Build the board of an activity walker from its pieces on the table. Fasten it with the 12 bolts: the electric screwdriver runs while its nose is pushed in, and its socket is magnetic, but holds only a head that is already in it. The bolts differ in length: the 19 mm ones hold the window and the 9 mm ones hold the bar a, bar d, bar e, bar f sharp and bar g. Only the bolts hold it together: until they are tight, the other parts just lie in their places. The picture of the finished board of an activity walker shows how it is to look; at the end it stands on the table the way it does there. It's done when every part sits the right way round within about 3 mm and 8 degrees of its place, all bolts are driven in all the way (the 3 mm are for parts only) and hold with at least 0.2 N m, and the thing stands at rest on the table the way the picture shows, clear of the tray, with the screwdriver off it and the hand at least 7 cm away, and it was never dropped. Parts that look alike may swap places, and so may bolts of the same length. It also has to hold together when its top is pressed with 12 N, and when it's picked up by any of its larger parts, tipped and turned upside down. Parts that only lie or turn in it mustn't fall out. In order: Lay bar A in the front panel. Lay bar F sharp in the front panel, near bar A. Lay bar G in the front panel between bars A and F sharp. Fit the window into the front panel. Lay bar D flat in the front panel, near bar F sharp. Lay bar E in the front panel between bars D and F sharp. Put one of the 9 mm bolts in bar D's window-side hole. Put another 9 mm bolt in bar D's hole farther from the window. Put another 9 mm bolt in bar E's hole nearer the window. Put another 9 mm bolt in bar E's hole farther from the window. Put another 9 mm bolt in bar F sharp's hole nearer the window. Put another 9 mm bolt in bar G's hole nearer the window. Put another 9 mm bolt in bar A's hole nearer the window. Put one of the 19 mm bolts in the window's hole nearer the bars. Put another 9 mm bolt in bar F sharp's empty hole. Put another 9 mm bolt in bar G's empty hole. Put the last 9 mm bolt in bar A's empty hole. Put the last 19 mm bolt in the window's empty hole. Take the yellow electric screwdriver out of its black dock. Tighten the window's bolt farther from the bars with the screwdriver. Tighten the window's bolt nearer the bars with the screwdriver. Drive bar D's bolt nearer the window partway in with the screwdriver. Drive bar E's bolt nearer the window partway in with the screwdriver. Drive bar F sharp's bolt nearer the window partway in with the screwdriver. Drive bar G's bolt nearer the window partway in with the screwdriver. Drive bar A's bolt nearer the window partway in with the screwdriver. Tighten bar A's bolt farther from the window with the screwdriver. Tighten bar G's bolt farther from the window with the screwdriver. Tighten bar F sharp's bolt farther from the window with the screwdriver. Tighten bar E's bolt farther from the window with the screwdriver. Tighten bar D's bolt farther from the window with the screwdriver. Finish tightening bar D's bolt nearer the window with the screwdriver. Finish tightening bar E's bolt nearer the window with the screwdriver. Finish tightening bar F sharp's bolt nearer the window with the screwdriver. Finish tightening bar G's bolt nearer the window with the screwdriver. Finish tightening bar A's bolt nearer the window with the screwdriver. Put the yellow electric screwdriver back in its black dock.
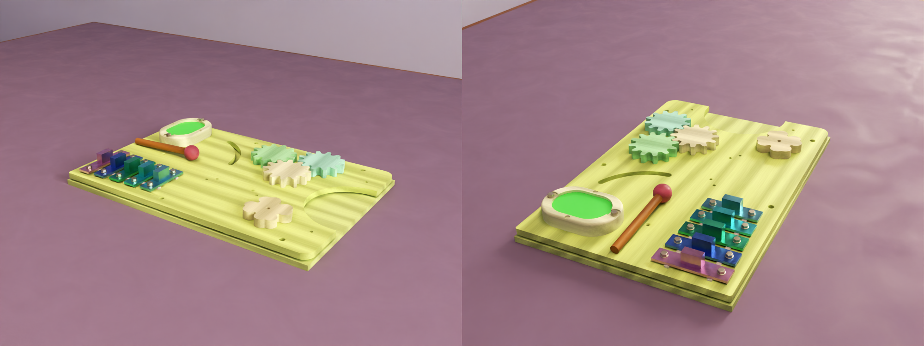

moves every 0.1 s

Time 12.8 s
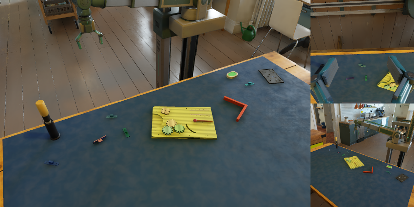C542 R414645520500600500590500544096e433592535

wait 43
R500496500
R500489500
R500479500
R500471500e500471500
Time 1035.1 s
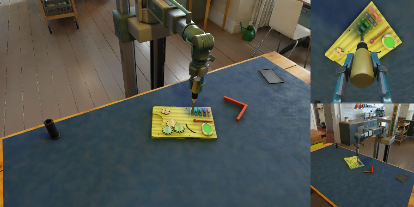C542 R543668461500600500572500431034e535611484

R500500499501500499500
hold
R499501499
R499502499
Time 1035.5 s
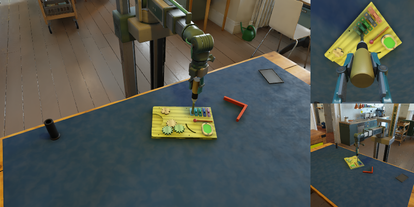C542 R543668461501600501572500431034e534611484

R499503500
R500503500
R500503500
R500505500
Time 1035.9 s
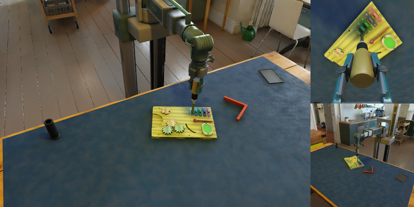C542 R543669461501600501572500431034e534612484

R500507500
hold
R500506500
hold
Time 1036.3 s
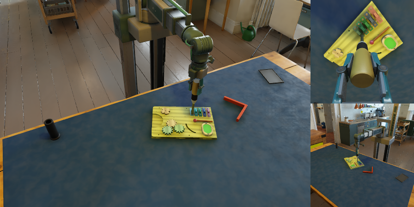C542 R543670461501600501572500431034e534613484

hold
hold
hold
hold
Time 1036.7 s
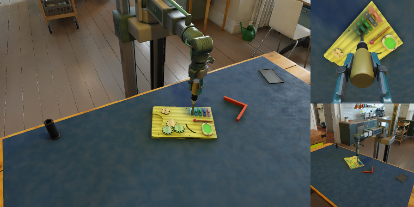C542 R543670461501600501572500431034e534613483

R500503500
hold
hold
R500504500
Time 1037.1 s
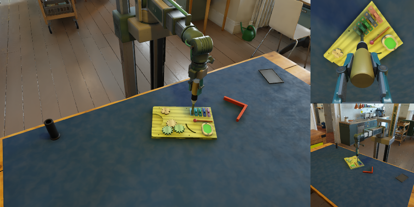C542 R543670461501600501572500431034e534613483

hold
hold
hold
hold
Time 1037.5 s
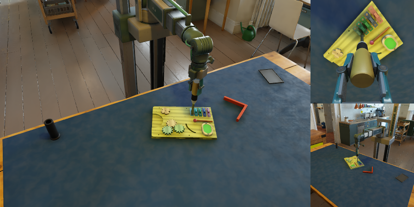C542 R543671461501600501572500431034e534613484

hold
hold
hold
hold
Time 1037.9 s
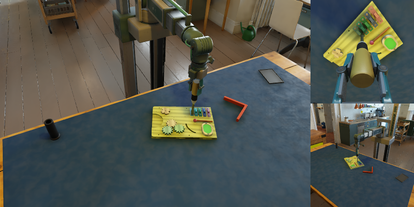C542 R543671461501600501572500431034e534613484

hold
hold
hold
hold
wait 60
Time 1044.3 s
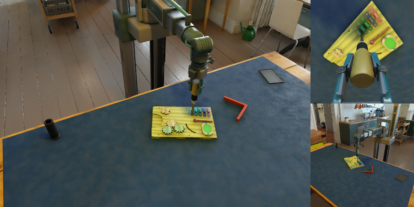C542 R543671461501600501572500431034e534613483

hold
hold
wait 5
R500502500
R501500500500500501500
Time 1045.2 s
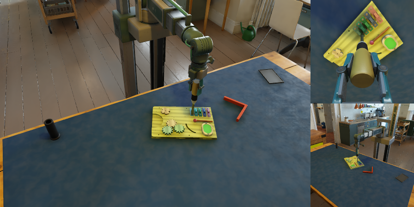C542 R543671461501600501572500431034e534613483

R502499499501500502500
R505499496502500504500
R507499493504500505500
R511500490506500508500
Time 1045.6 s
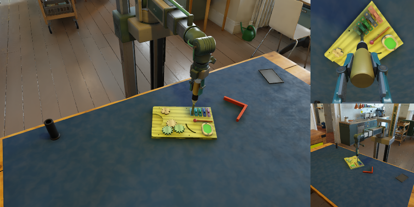C542 R544670460497600503572504431034e537613481

R513501487508500509500
R515502486509500510500
R515502486510500511500
R516503486510500511500
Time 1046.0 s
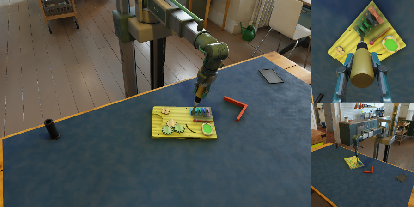C542 R549670455486598514571519432034e547614470

R516504486510500511500
R515504487509500510500
R513502489508500509500
R509498492506500506500
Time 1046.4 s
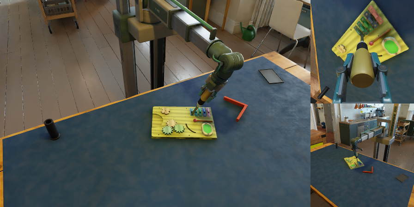C542 R554672451474594524567535435034e558618459

R505492496
R499486501500500500500
R492482505497500497500
R483477510493500493500
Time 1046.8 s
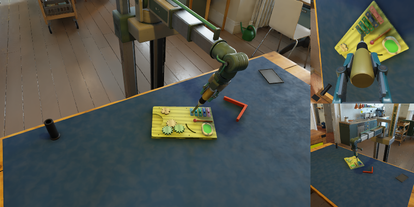C542 R554669450473593526567537436034e559615458

R476473514490500490500
R470471518487500486500
R466470519486500485500
R465468518487500486500
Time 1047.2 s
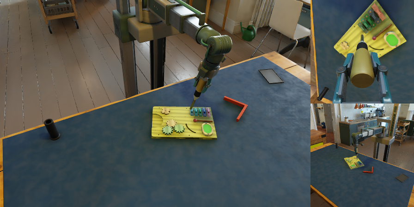C542 R545660455487598513571518432034e544605471

R466464514488500488500
R467461508491499491500
R467459502494498494500
R463461497497494497500
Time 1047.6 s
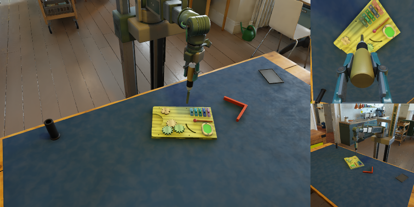C542 R535649459499600501572502431034e527593482

R458467494499490499500
R450476491500483500500
R443485490500478500500
R437494488500473500500
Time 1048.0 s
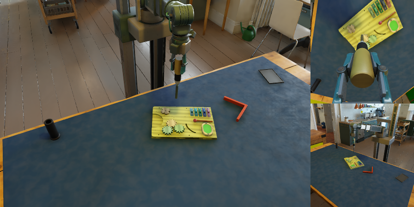C542 R518638457501600500583499445034e513586481

R434498488500471500500
R433500488500470501500
R433500488500470501500
R433500489500469501500
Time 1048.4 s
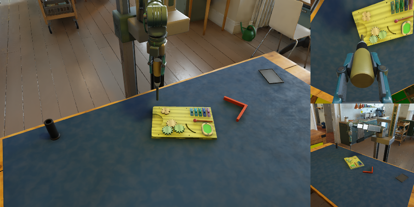C542 R495638453501600500597499476034e495586477

R433500489500469501500
R433500489500469501500
R434500488500469501500
R434501487500469500500
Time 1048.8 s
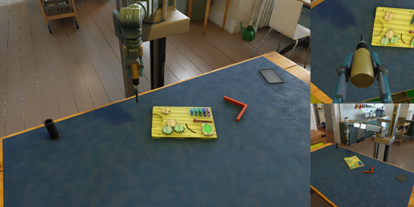C542 R472638449500600500599499512034e475586473

R434501487500469500500
R434500487500469500500
R434500487499469501500
R434500487499469501500
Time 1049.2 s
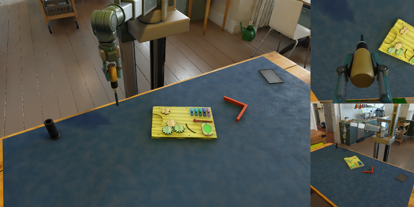C542 R450638445501600500588499547034e456586468

R434500486500470501500
R433500487500470500500
R432500487500469500500
R432500488500469500500
